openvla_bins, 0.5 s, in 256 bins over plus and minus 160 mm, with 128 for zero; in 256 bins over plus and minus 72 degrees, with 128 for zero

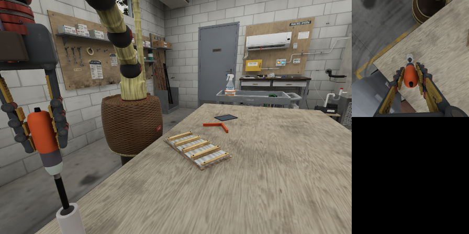R -234 36 284, 4 95 32, 86 -19 48, 34. Base. Camera 1141, -3 -95 -29

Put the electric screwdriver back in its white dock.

129 158 137 129 128 127 0 128 128 128
